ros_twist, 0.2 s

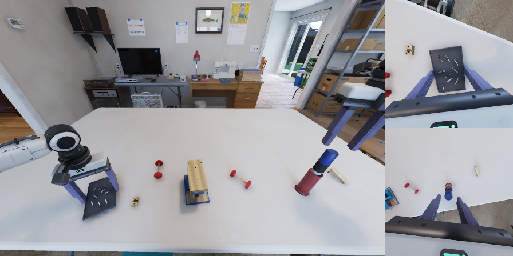R 458 -441 246, 0 0 -100, -35 -94 0, 52. L 433 345 25, 0 0 -100, -45 89 0, 96. Base. Camera 160 0 491, 84 0 -54, 0 -100 0

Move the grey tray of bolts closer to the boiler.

right_twist: {linear: {x: 0.000, y: 0.000, z: 0.000}, angular: {x: 0.00, y: 0.00, z: 0.00}}
right_gripper: {position: 0.052}
left_twist: {linear: {x: -0.003, y: -0.012, z: -0.032}, angular: {x: 0.00, y: 0.00, z: 0.00}}
left_gripper: {position: 0.086}
cmd_vel: {linear: {x: 0.000, y: 0.000}, angular: {z: 0.00}}
